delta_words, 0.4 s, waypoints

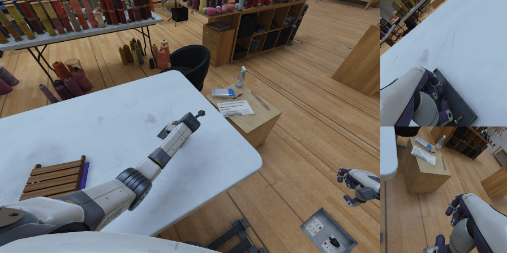R 516 555 190, 0 100 0, 21 0 98, 26, tips 16 18 107, 16 76 107, 6 44 75, -10 40 66, -21 39 59. L -70 685 530, -2 100 2, 71 3 -70, 4, tips 18 -33 106, 18 -61 108, 6 -43 74, -10 -40 66, -21 -39 59. Base. Head 12 49. Camera 684, 0 76 65, 100 0 0

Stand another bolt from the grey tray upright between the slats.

R right 0 close 1t500500500i500500500m500500500r500500500l500501501 L right 1 down 3 close 4t500497498i500504498m500500498r500500498l500500499 B500500500 E499500
